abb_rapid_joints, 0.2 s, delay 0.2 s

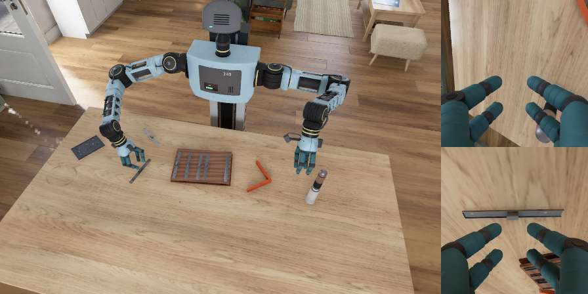R joints 32 74 -44 98 96 -69 -152, 453 -334 63, 9 39 -91, -97 25 1, 29, tips 18 -23 131, 19 22 131, -19 23 131, -19 -23 131. L joints 92 89 -75 115 85 -81 34, 479 403 286, 47 0 -89, -88 -14 -46, 28, tips 19 22 131, 19 -22 131, -19 -22 131, -19 22 131. Torso joints 658. Base. Camera 1152 244 1166, -62 -15 -77, -22 97 -1
T_ROB_R: MoveAbsJ [32.3,73.8,-44.1,97.9,96.3,-69.3,-152.0], vmax, fine, tool0;
T_ROB_R: g_MoveTo 28.9;
T_ROB_R: Set_thumb [18.5,-22.6,131.2];
T_ROB_R: Set_index [18.6,22.5,131.2];
T_ROB_R: Set_middle [-18.6,23.3,131.1];
T_ROB_R: Set_ring [-18.6,-23.1,131.2];
T_ROB_L: MoveAbsJ [92.1,89.1,-74.6,115.0,85.0,-80.9,34.2], vmax, fine, tool0;
T_ROB_L: g_MoveTo 28.4;
T_ROB_L: Set_thumb [18.7,22.2,131.2];
T_ROB_L: Set_index [18.6,-22.4,131.3];
T_ROB_L: Set_middle [-18.6,-22.5,130.9];
T_ROB_L: Set_ring [-18.6,22.2,130.9];
Set_torso [658.4];
Set_base [0.0,0.0,0.0];

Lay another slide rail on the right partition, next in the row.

T_ROB_R: MoveAbsJ [32.0,69.9,-45.6,96.2,92.9,-67.7,-151.0], vmax, fine, tool0;
T_ROB_R: g_MoveTo 28.7;
T_ROB_R: Set_thumb [18.5,-22.6,131.1];
T_ROB_R: Set_index [18.6,22.6,131.2];
T_ROB_R: Set_middle [-18.6,23.4,131.1];
T_ROB_R: Set_ring [-18.6,-22.3,131.1];
T_ROB_L: g_MoveTo 28.5;
T_ROB_L: Set_thumb [18.7,22.4,131.2];
T_ROB_L: Set_index [18.6,-22.7,131.4];
T_ROB_L: Set_middle [-18.6,-22.0,131.3];
T_ROB_L: Set_ring [-18.6,21.8,131.5];
Set_base [0.1,0.0,0.0];
